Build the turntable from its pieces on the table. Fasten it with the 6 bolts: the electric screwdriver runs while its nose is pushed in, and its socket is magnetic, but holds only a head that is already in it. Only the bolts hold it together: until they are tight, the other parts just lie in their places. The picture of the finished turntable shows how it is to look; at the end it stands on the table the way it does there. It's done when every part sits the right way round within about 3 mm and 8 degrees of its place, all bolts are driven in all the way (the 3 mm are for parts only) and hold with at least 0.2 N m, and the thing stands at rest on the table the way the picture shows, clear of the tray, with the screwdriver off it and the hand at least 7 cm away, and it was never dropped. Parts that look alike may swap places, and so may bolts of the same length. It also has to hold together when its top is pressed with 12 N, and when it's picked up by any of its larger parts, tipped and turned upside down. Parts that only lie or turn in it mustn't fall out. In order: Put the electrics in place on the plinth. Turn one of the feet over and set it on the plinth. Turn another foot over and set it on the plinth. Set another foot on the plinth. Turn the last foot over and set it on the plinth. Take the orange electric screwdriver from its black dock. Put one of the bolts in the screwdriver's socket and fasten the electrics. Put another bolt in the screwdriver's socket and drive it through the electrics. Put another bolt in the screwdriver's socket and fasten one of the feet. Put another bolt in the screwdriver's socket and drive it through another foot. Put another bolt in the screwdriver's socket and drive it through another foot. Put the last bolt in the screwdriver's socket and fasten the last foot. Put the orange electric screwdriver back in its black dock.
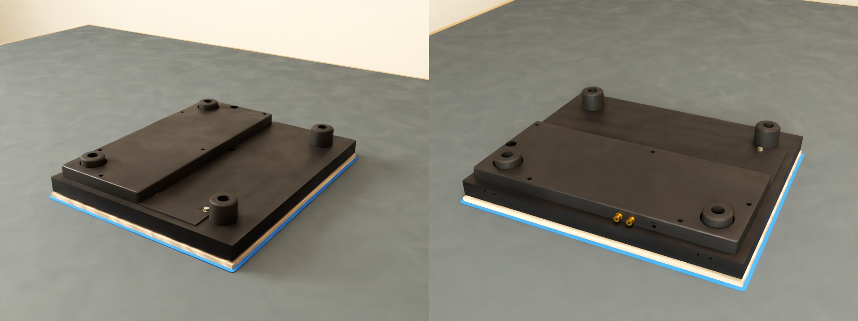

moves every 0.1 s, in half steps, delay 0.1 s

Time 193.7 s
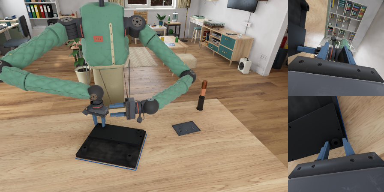C531 R436678464500600498405501532042e313596475 L458641446402502481498400499044e583642562

R501470502 L547482507505498483500
R511460507 L572474505509496476500
R524452513500502500500 L587470506510496469500e565394503
R544452523 L594466508512496466500
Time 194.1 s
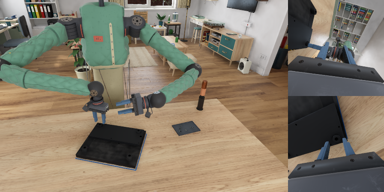C531 R438670465500600498405501532042e315593473 L472636447404519479482402494044e595625564

R559456530500504500500 L596470509511496464500
R572458536500506500500 L596474509511496464500
R575460538498506501500 L594478509511496464500e536416511
R580460542500506500500 L597478506513496464500
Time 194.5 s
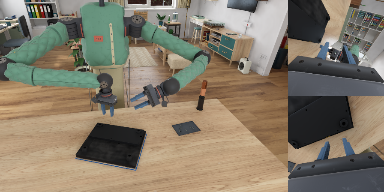C531 R453662472500600498407501536042e328592468 L493631449413544479458410485044e606604569

R578460541500506500500 L597480506513496464500
R580458542500508500500 L600482508513496464500
R581458544500508500500e593490482 L603486511513496464500e514444510
R581460544499506498500 L601488511513496464500
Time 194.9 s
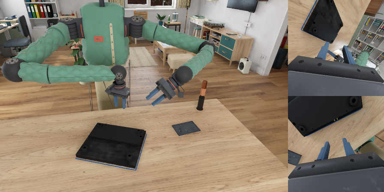C531 R470654480499600498409500541042e346590464 L514628450427566481438425475044e611591574

R580460542499506498500 L601488509512496462492
R580462542500506500500 L603492509512494462500
R581458539500506500505 L604492506512494462486
R582460541500506500500 L604492506513496464500e502470493
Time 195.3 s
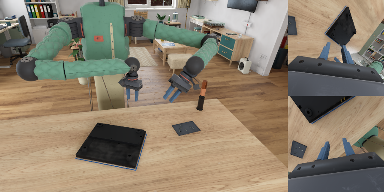C531 R488646489499600498411500545042e366587462 L537627452448584486422447467023e613582578

R581460544499506498507 L604490508512496462487
R578460543499506498500 L604494513512496462500
R576458543499506498506 L603498515512496462500
R579458544500508500500 L604502513513496464500e498484488
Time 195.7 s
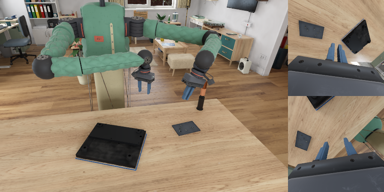C531 R505638498500600498413501549055e385585463 L560626454473596492413472460010e614576579

R582458541500506500500 L601504509513496464500
R581458539500506500500 L589504507510496467500
R576460537499506498500 L568502506508496474503
R568464536499506498500 L544502506506498481500
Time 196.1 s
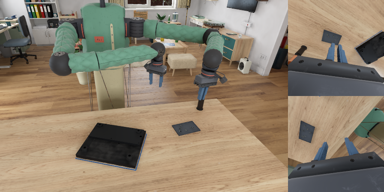C531 R523630506499600498415500553055e404581466 L579627455495600499410495456010e615573579

R555470530499504498500 L523500505504500488500
R533478522 L507498502502500495496
R518486515500502500500
R505492507 L496496501
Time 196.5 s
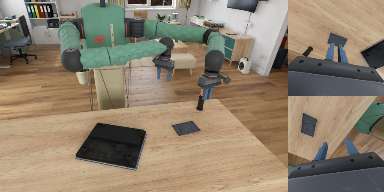C531 R532625511499600498416501555055e413578469 L582628456500600502410500456012e614573578

hold
hold
hold
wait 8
B500503500
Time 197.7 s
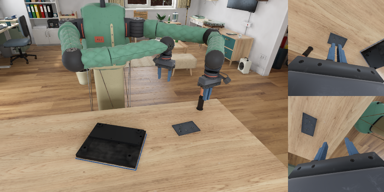C531 R532625511499600498417501555055e413578469 L582628456500600502410500456008e614573578

B500507500
B500513500
B500519500
B500524500
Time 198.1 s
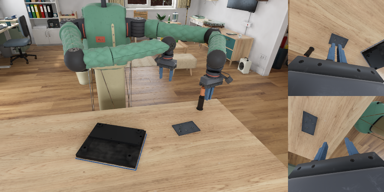C531 R537625512499600498417501555055e419578471 L587628457500600502410501456008e620573580

B500529500
B500534500
B500538499
B500540500
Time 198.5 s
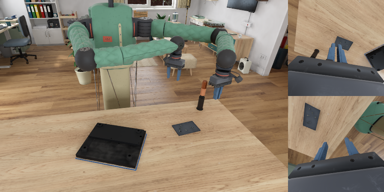C531 R550625514499600498417500555055e432578473 L601628459500600502410500456008e633573582

R496496501 B500544500
B500544500
B500544500
B500545500
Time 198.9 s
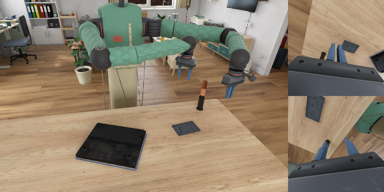C531 R568625518499600498417500555055e450578477 L619628463500600502410500456008e651573585

B500544500
B500541500
B500540500
B500536500
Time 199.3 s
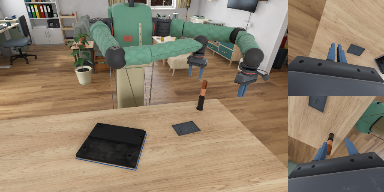C531 R586625521499600498417500555055e467578480 L636628466500600502410500456008e668573588

B500532500
B500526500
B500522500
B500516500
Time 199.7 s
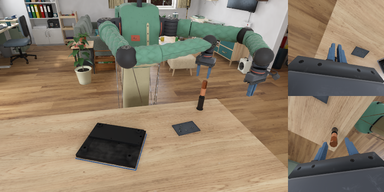C531 R597625523499600498417500555055e478578482 L647628468500600502410500456008e680573590

B500510500
hold
hold
hold
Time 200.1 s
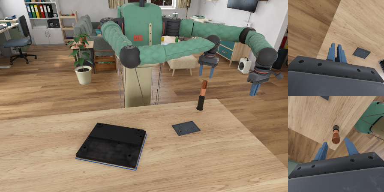C531 R600625524499600498417501555055e481578482 L650628469500600502410500456008e682573591

hold
hold
hold
hold
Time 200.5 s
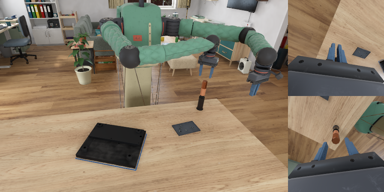C531 R600625524499600498417500555055e481578483 L650628469500600502410500456008e682573591

hold
L496494501
hold
hold
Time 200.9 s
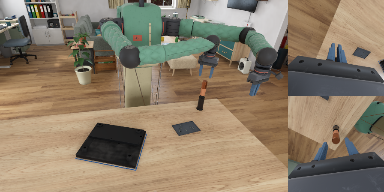C531 R599625524499600498417501555055e481578483 L650628469500600502410500456008e682573591

hold
hold
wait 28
R499502504500496500500
R500508506500490500500
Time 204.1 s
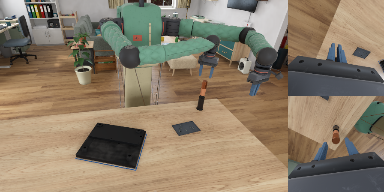C531 R600626524499600498416500554055e481578483 L650628469500600502410500456008e682573591

R505520509499480498500
R508530510499472498500
R506540511502474499500
R502546506500482500500
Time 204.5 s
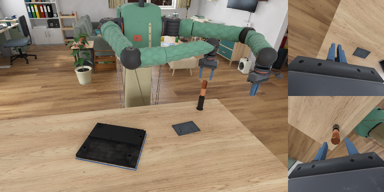C531 R601634526500600499408500538055e483581483 L650628469500600502410500456008e682573591

R499554503499490498500
R498556501
R498558501
R498554501500500500500
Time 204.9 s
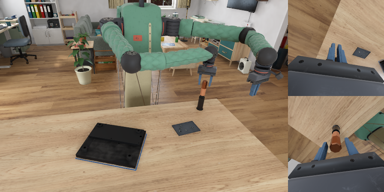C531 R602645525501600498407501535055e482588484 L650628469500600502410500456008e682573591

R499546503
R499534503
R499522503
R496512501
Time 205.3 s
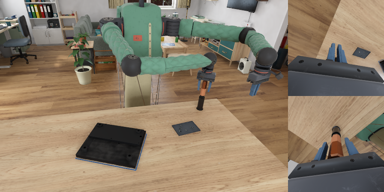C531 R602653525500600498406501535055e483592485 L650628469500600502410500456008e682573591

hold
hold
R499496503500500500460
R499496503500500500460
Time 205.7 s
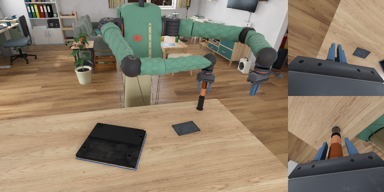C531 R602654525500600498406501535036e483592485 L650628469500600502410500456008e682573591

R499496503500500500460
R498496501500500500469
hold
hold
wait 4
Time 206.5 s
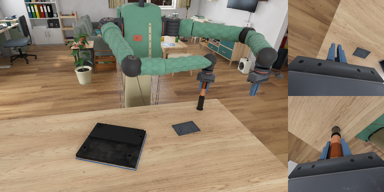C531 R602654525500600499406500535031e483592485 L650628469500600502410500456008e682573591

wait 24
R496494501
R496486501
R497476503
R499460503 L497496503
R501444502
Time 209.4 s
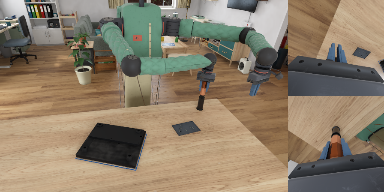C531 R602651526500600498406501535031e483590485 L650628469500600502410500456008e682573591

R501430502
R499422503e508476499
R494420500
R491422499
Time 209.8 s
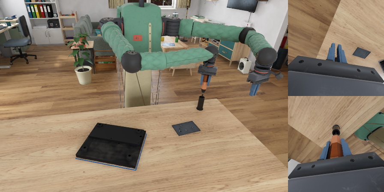C531 R602637525500600498406501535031e483583484 L650628469500600502410500456008e682574591

R485428488
R476438472
R465450453
R456462439
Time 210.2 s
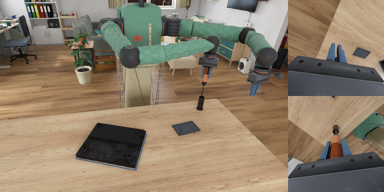C531 R598624521500600498406501535031e477576481 L650628469500600502410500456008e682573591

R450470429
R446472425
R446472425
R446472425
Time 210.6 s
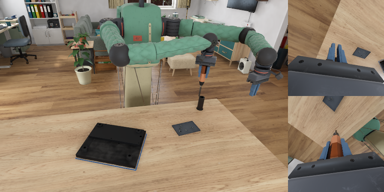C531 R587618504500600499406501535031e464573477 L650628469500600502410500456008e682573591

R446472424
R447472421
R447472421
R446472424
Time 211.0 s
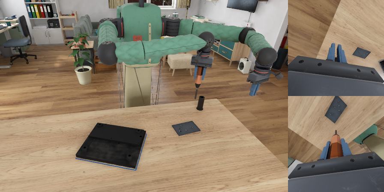C531 R577614489500600499406501535031e451570475 L650628469500600502410500456008e682573592

R444474424
R442474425
R445474426500500500500
R446474424
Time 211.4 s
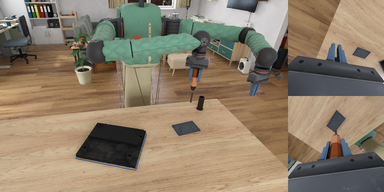C531 R566609472500600499406501535031e439568474 L650628469500600502410500456008e682573592

R450476430
R456476441500500500500
R468480458
R478486474
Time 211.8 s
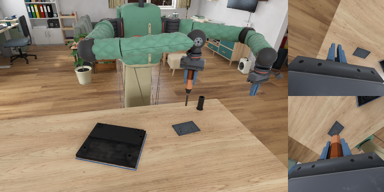C531 R557605458500600499406500535031e431566474 L650628469500600502410500456008e682573592

R488492489
hold
hold
hold
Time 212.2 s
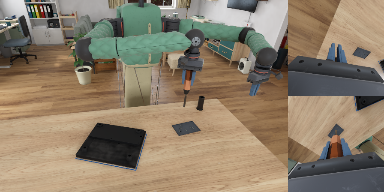C531 R555604456500600499406500535031e430566474 L650628469500600502410500456008e682574592

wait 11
B500498500
B500491500
R496494501 B500480500
B500467501
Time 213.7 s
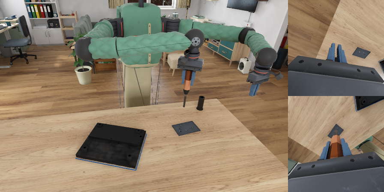C531 R553605455499600499406500535031e426566473 L648628468499600502410500456008e678573591

B501456501
B502446502
B501439502
B501434501
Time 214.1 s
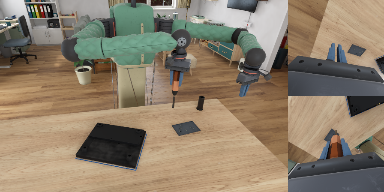C531 R533604451500600499406500535031e404566469 L628627465500600502410500456008e657573587

B500434499
B499434499
B499438499
B500444499
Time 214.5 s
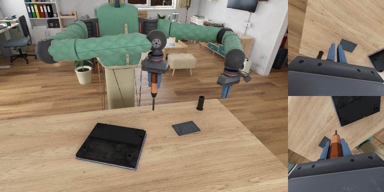C531 R507605446500600499406500535031e380566463 L602628460500600502410501455008e631574582

B500453499
B500464500
B500475500
B500489500
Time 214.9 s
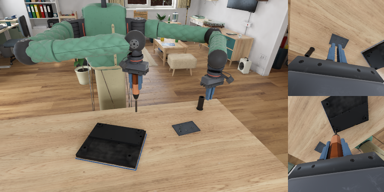C531 R488604443500600499406501535031e365566460 L583628456500600502411501455008e615574580

hold
hold
hold
hold
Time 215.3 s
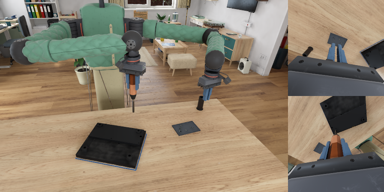C531 R488605443500600499406500535031e363566460 L583628456499600502410500455008e614574579

hold
hold
hold
hold
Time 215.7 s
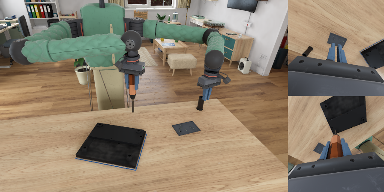C531 R487604442500600499406500535031e363566460 L582628456500600502410501456008e614573579

hold
hold
hold
hold
